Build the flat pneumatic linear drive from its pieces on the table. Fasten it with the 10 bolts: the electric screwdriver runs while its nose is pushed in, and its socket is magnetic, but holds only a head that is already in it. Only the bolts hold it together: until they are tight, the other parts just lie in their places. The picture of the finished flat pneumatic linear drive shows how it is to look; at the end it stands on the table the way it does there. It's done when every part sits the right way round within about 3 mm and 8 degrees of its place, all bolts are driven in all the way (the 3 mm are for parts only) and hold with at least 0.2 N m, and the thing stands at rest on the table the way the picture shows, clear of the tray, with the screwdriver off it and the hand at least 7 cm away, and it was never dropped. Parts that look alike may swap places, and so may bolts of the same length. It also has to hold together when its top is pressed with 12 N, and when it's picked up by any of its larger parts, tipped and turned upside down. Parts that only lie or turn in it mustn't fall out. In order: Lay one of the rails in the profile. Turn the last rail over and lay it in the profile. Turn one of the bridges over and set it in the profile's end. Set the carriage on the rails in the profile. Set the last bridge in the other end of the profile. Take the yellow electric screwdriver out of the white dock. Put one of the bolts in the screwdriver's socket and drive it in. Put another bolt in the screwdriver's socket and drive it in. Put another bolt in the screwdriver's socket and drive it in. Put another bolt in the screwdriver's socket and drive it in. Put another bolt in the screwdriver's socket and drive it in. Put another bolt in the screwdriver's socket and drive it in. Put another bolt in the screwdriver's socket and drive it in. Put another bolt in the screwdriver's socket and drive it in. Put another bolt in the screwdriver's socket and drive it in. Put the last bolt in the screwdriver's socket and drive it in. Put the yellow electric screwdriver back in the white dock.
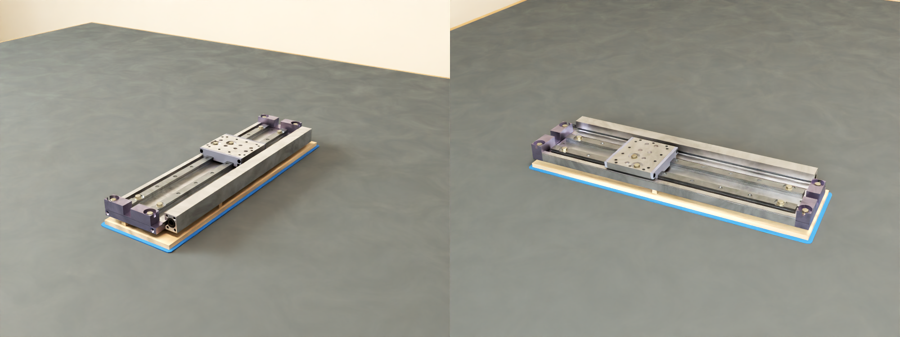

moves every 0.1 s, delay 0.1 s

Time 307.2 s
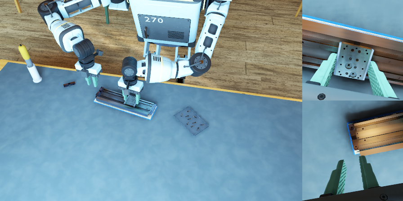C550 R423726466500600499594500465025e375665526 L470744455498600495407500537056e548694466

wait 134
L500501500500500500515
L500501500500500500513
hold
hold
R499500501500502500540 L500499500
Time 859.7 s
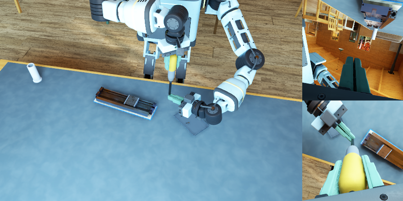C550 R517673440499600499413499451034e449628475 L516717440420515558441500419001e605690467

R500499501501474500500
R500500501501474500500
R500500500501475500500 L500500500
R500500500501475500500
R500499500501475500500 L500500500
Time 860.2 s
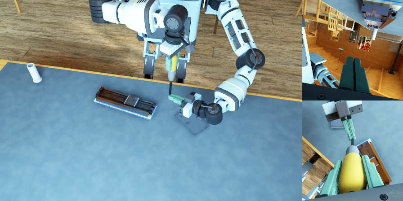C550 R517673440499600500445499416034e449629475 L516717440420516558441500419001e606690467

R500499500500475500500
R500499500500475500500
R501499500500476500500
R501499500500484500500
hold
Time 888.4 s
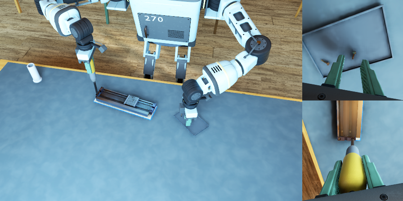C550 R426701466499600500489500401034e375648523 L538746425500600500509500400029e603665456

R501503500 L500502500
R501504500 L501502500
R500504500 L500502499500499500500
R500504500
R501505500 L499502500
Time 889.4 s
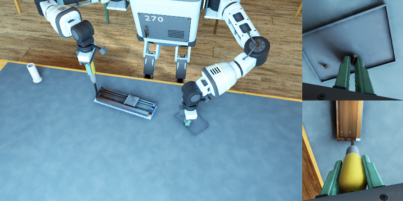C550 R426703465499600500489500401034e375649522 L538750425500600499510499400010e603667456

R500504500 L500502499500500500490
hold
R500504500
hold
hold
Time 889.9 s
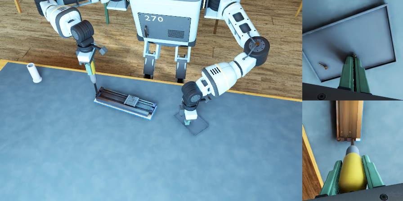C550 R426703466499600500489500401034e375649523 L538750425500600500509500400001e603667456

hold
R500504500
hold
hold
hold
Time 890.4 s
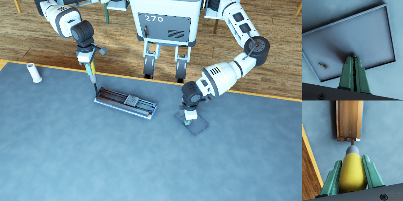C550 R426703466499600500489500401034e375649523 L538750425500600500510500400002e603667456

hold
hold
R500504499
hold
hold
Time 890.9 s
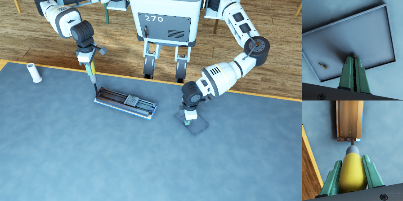C550 R426703465499600500489500401034e375649523 L538750425500600499510499400001e603667456

hold
hold
hold
hold
R500504500
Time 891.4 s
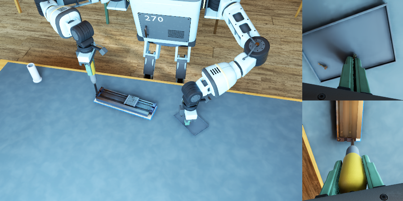C550 R426704465499600500489500401034e375650522 L538750425500600499510499400001e603667456

hold
hold
R500504500
hold
hold
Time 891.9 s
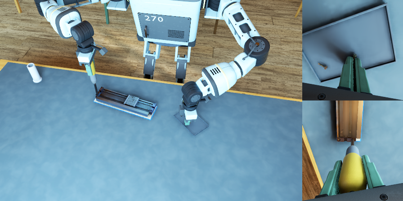C550 R426704466499600500489500401034e375650523 L538750425500600499510499400001e603667456

R500504500
hold
hold
R500504500
hold
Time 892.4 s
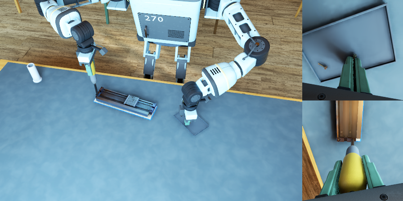C550 R426704466499600500489500401034e375650523 L538750425500600499510499400001e603667456

hold
R500504500
hold
hold
R500504500
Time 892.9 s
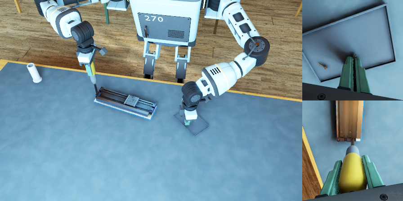C550 R426704466499600500489500401034e375650523 L538750425500600499510499400001e603667456

hold
hold
R500504499
hold
hold
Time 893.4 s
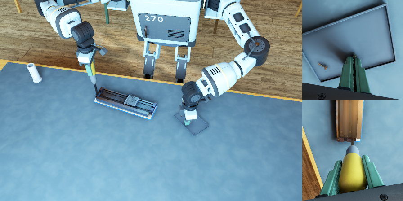C550 R426704465499600500490500401034e375650523 L538750425500600499510499400001e603667456

hold
hold
hold
hold
hold
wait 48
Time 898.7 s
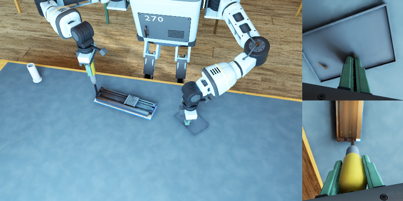C550 R426704465499600500489500401034e375650523 L538750425500600499510499400001e603667456

hold
hold
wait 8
R501503500 L501500500
R501500500 L501497500
R501494500 L500493500500502501500
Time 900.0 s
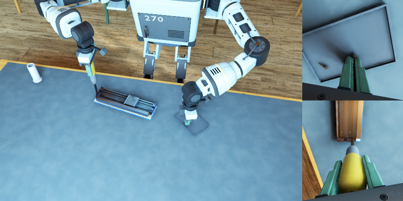C550 R426704465499600500489500401034e375650522 L538749425500600499510499400001e603666456

R500489500 L499490500500505503500
R501482500 L498489502499511505500
R502478500 L496488503498518508500e513492503
R507478498e503488493 L494490505497525511500
R515480495 L494493506495530513500
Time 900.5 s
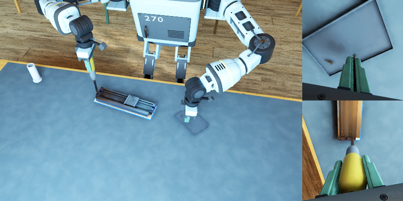C550 R427695465499600500489500401034e375646522 L536744426488599498483496401001e609664458

R526482492 L493494507492534515500
R536483488 L493493506490535515500e521500512
R542486486 L493494507488535515500
R545487484 L493493507486534515500
R548489485 L494494508484534515500
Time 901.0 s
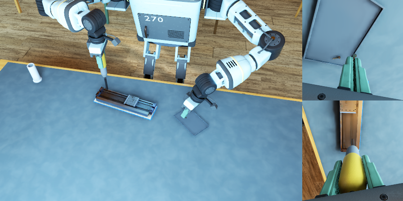C550 R447687459499600500489500401034e386641505 L532740430460591495433467434001e620665464

R549486485 L494493507482533515500
R549486486 L493493507480531515500
R548488487 L493493507478530515500e515506513
R546489487 L494493507477529515500
R544489486 L494493507475527514500
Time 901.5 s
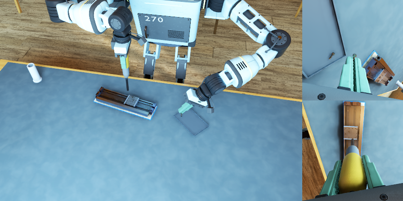C550 R473681452499600500489500401034e405637487 L529736433434575494425433497001e629669472

R544488486e539488479 L493492507474524514500e511519518
R544488487 L493491507473523514500e510527521
R545487488 L494492507471522514500e509534525
R545489488 L495493507470520514500e506540529
R544488487 L494491507468518514500e502540530
